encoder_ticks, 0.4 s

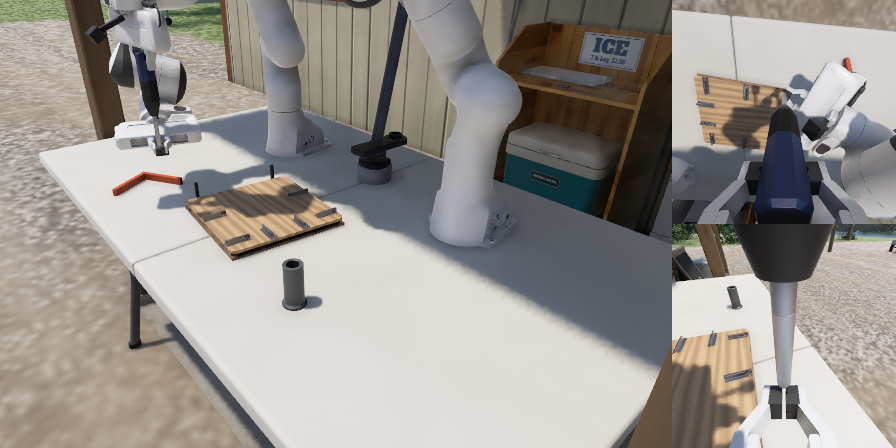R joints -23 16 27 142 106 60 -159, 547 -175 169, 36 90 -25, 93 -38 0, 3. L joints 36 33 16 67 -8 81 55, 550 -164 371, 0 0 -100, 8 -100 0, 33. Camera 945 966 587, -56 -67 -48, -77 64 0
1791,2235,2358,3659,3254,2729,238,3,2457,2422,2231,2813,1952,2970,2679,33

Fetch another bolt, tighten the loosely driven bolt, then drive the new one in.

1791,2234,2358,3660,3254,2729,239,12,2457,2421,2231,2813,1952,2969,2679,0
